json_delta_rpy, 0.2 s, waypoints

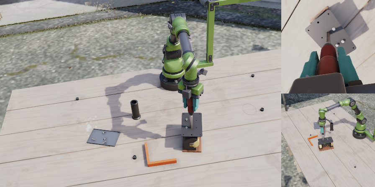R 479 -11 238, 1 0 -100, -65 -76 0, 35. Camera 1516 -245 1210, -77 2 -64, 11 99 -11

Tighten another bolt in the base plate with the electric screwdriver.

{"arm": {"position": {"x": 0.0, "y": 0.0, "z": -8.0}, "rotation": {"roll": 0.1, "pitch": 0.6, "yaw": -0.1}, "grip": 0.26}}
